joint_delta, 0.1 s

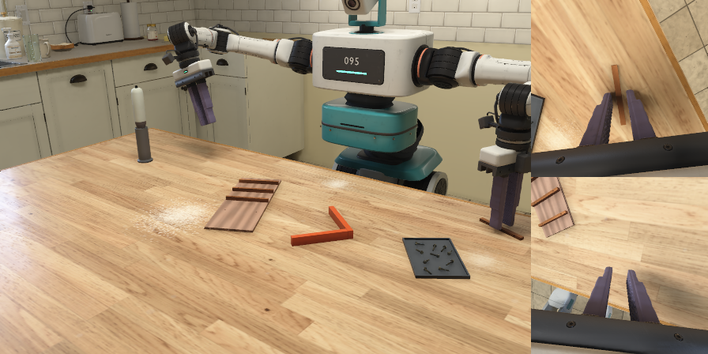R joints 119 72 -107 101 -62 90 29, 420 -323 890, 0 33 -94, 0 -94 -33, 24. L joints 121 88 -121 98 -88 90 -104, 378 517 781, 0 0 -100, -91 41 0, 24. Torso joints 209. Base. Camera 1455 799 1275, -71 -62 -35, -65 76 -3

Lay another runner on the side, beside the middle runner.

L495498498500500492501500 B500500500
